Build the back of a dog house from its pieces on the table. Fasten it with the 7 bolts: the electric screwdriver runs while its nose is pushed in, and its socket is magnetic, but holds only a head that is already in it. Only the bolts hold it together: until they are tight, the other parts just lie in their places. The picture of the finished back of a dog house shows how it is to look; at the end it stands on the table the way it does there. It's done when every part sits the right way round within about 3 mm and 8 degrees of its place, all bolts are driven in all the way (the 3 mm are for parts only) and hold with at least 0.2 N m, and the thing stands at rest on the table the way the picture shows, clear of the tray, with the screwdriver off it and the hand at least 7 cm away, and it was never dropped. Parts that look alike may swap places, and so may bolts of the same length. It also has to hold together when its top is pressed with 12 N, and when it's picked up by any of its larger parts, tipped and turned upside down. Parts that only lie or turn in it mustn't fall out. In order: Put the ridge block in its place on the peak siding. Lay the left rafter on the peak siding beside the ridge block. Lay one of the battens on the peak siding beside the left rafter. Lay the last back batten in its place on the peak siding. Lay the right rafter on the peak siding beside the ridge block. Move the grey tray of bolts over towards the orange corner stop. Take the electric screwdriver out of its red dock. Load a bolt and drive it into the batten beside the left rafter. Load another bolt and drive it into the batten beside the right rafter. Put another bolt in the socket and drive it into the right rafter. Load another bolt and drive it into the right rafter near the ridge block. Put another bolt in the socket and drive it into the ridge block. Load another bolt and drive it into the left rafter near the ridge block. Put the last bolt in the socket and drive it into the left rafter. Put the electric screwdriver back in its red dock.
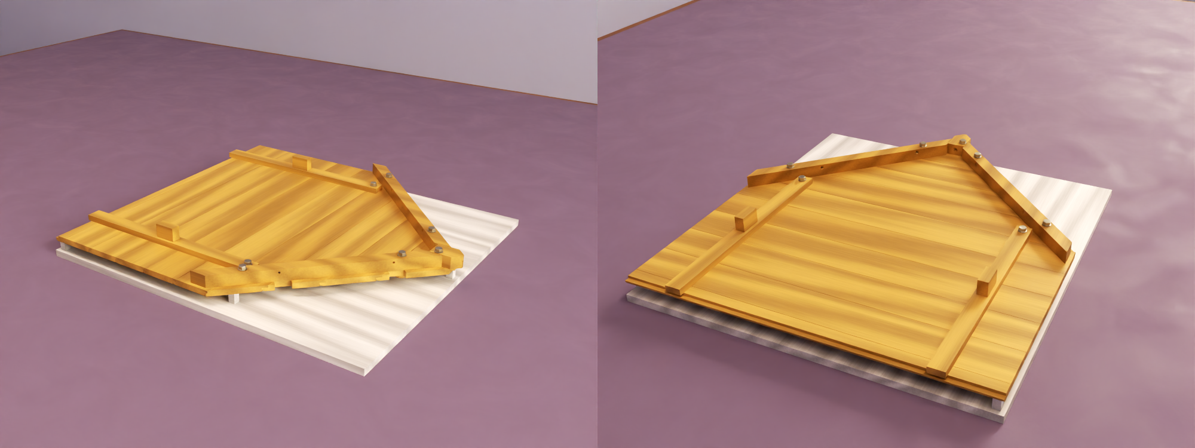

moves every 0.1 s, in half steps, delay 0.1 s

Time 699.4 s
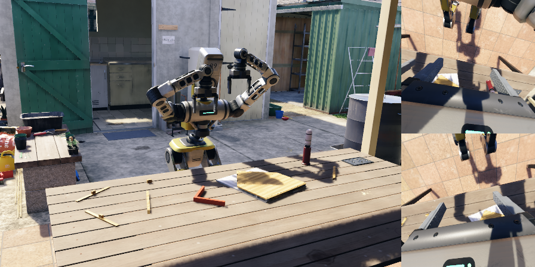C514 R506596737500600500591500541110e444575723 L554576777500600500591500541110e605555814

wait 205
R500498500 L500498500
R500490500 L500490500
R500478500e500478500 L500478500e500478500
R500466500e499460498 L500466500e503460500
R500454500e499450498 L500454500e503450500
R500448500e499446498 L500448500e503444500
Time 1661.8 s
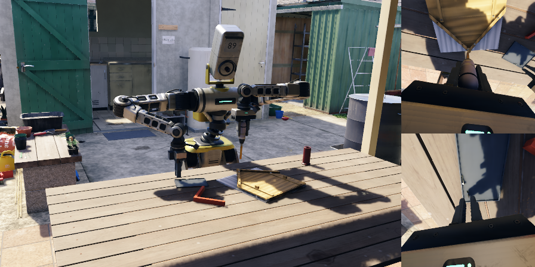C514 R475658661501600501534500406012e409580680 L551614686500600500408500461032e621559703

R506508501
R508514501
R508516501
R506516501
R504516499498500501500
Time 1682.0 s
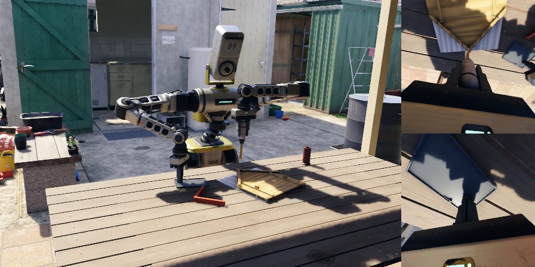C514 R478664657500600500462500408002e413582674 L551614686500600500408500461032e621560703

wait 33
L498500497
R499498498 L496502488497500507500
R499492498502498499500 L491506477495500513500
R507480495499494496500 L484512460490500524500
R516470491497488490500 L477516443487498534500
R531464485494478482500 L472522429483498542500
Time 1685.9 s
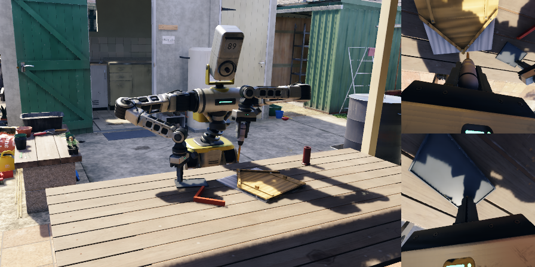C514 R478662656502600500464500407002e412581675 L549616681489599495409488461032e624564704

R545462478493470473500 L469524419481500545500
R562466470493462463500 L469524414479500547500
R572472466494456457500 L471522418480500544500
R575480464499454457500 L473524431484500536500
R573488465503454456500 L475524447487500526500e496544501
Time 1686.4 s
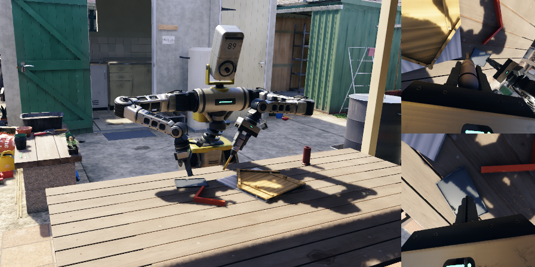C514 R492652650531595499495501400002e411580677 L541622659451585480422447466032e629582707

R571496469504456458500 L477518465492500516500
R564504477505460462500 L484512482496500508500
R550506487505468469500 L490508493
R537504493504476478500 L495506496
R523504498504486488500
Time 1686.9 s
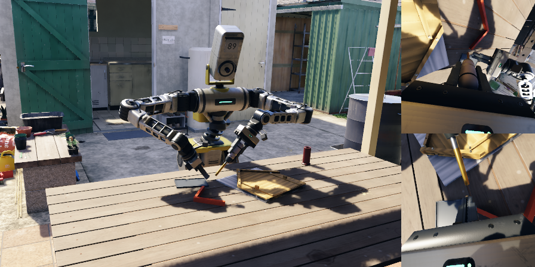C514 R510651642559578521533501406002e420582665 L536628650440576474431435470032e628590706

R511504502502494496500 L498500501
R504504502 L498498501
hold
hold
hold
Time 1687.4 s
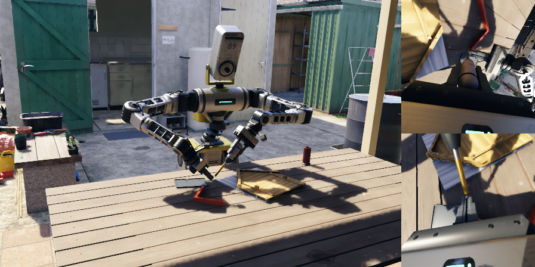C514 R513652642561574527539500408002e423584662 L535628650440576474431435470032e627590706

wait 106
L497496500
L496494501
L494496499
L496498498
L496500498
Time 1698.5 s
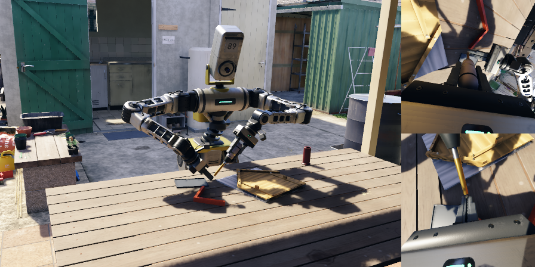C514 R513652642561574526539500408002e423584662 L534627650440576474430435470032e627590705

R500498500 L497502500
hold
L499502498
L496500498
R501500502 L496498498
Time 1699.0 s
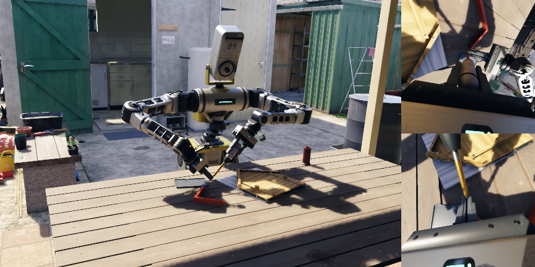C514 R513652642561575526539500408002e423583662 L534628650440576474431435470032e626590705

R501498502 L494498499
L494498499
L494498499
L494500499500500503500
L496500501
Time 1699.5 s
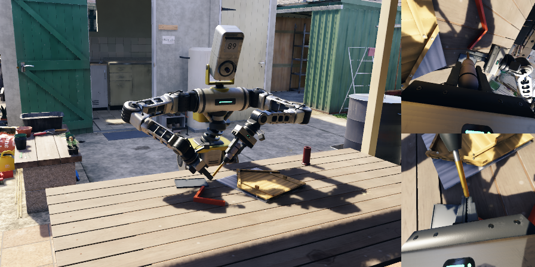C514 R513652642561575526539500408002e422583662 L533627649440576474430435470032e625590704

L498502504
hold
L500504500
L500506500
L500506500
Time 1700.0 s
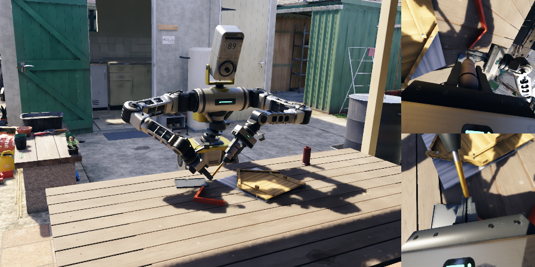C514 R513652642561575526539500408002e423583662 L533627649439575474431434470032e626590705

hold
L499502498
hold
hold
hold
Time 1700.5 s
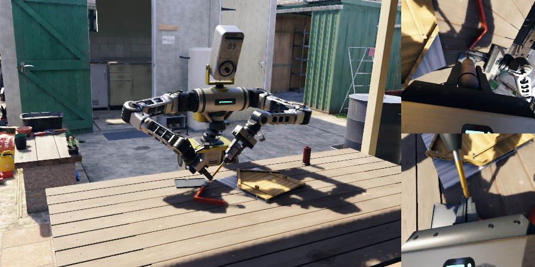C514 R513653642561575526539500408002e423583662 L533628649439575474431434470032e626590705

R503496500
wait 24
L497502500495506496500
L496502501472534488500
L493502500447564477500
L493500500434580473500
L496498501433584471500
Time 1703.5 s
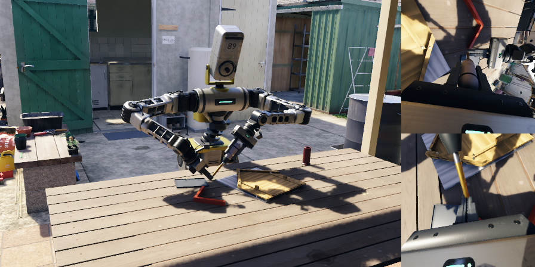C514 R513652642561575526539500408002e423583662 L532628649439575474422438502032e625590704

L496500501433582471500e499492498
L495500503432582473500
L495500503432582473500
L496500501438576475500
L497500500462548485500
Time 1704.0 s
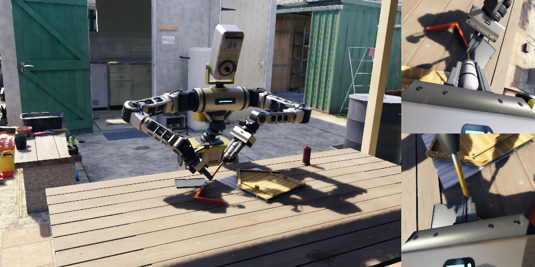C514 R513652642561575526539500408001e423583662 L531627650439575474454495589032e625589704

L497500500
L497500500497502500500
hold
L497500500498500501500
hold
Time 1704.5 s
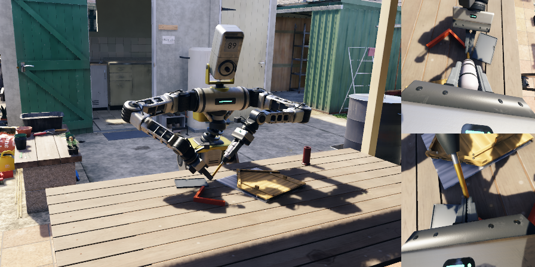C514 R513652642561575526539500408002e423583662 L531627650440575474468507594032e625588704

hold
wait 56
R503498500500500497515
R504498502500500497509
R501500502500500500500
R497500500 L503498500
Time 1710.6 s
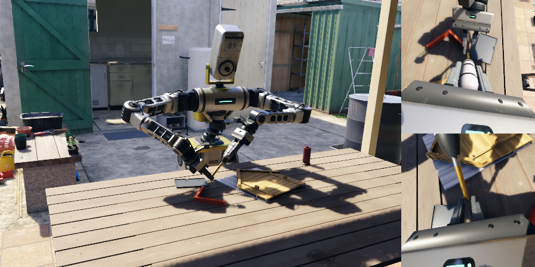C514 R513652642562574526539500408011e423583662 L531627650439575474468507594032e625589704

R496496498 L503494500
R495492496 L507490503
R492488496 L510488503
R488486496 L513486505500498500500
R487486495 L516484508502494499500
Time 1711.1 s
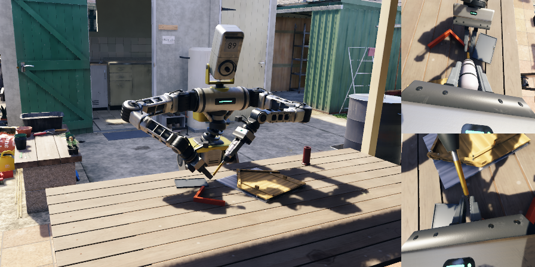C514 R512650641562574526539500408011e422583663 L533626650439575474467507594032e626588704

R489488495 L519484513504482495500
R492492496 L523486515507470490500
R500494500 L526488523511460485500
R505498504 L530490528514450482500
R519500513498500501500 L531492534517444483500
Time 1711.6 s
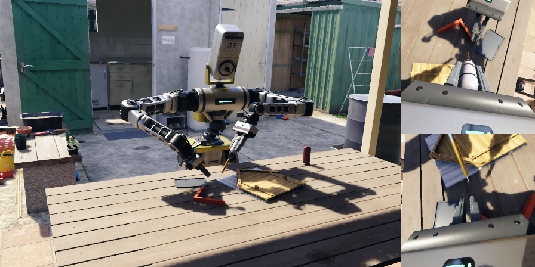C514 R510648641562574526539500408011e420582664 L539622655455582465444505583032e629581706

R533502523498500504500 L534492537518442484500e485454489
R550504533498500504500 L533492540521442485500
R565506540498500504500 L534490545524442488500
R574508546499500506500 L535490546526440491500
R579504549499500506500 L534486547525440494500e490470500
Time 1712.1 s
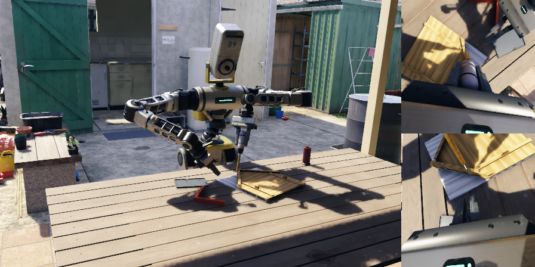C514 R523649649559577525539500408011e426581659 L548620666488593467409503541032e625570703

R579504549498500504500e567490453 L530488550525442497500
R576506544498500504500 L526490550526442499500
R576504542498500504500 L524490547527442503500
R577506543498500504500 L521494544526442506500
R569508539498500504500 L518498536522450507500
